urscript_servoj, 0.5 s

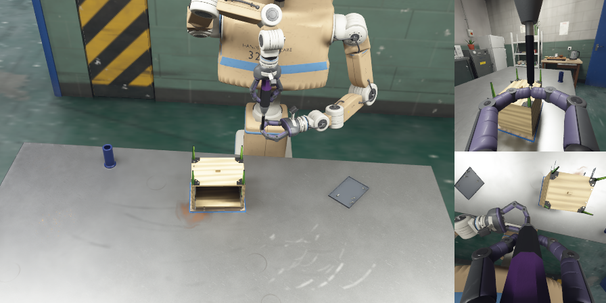R joints 132 -2 -100 101 -69 41 -84, 290 -39 393, -4 -2 -100, 18 -98 1, 26, tips 0 -25 146, 0 17 146. L joints -4 22 -38 113 -25 2 105, 292 -38 243, 38 -92 0, -92 -38 0, 0, tips 0 8 129, 0 -5 130. Torso joints 581. Base. Camera 1726 -138 1416, -75 -1 -66, -4 100 3
servoj([2.3052, -0.0316, -1.7525, 1.7696, -1.2099, 0.7095, -1.4632]) # right
rq_move(203) # right
set_thumb([0.000, -0.025, 0.146]) # right
set_index([0.000, 0.017, 0.146]) # right
servoj([-0.0773, 0.3858, -0.6661, 1.9649, -0.4436, 0.0365, 1.8281]) # left
rq_move(255) # left
set_thumb([0.000, 0.008, 0.129]) # left
set_index([0.000, -0.005, 0.130]) # left
set_torso([0.581])
set_base([0.000, 0.000, 0.0000])

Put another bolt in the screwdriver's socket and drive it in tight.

servoj([2.3077, -0.0307, -1.7513, 1.7685, -1.2110, 0.7126, -1.4646]) # right
rq_move(233) # right
set_thumb([0.000, 0.002, 0.134]) # right
set_index([0.000, -0.020, 0.124]) # right
servoj([-0.0981, 0.3796, -0.6640, 1.9847, -0.4247, 0.0165, 1.8176]) # left
set_thumb([0.000, 0.006, 0.128]) # left
set_index([0.000, -0.002, 0.128]) # left
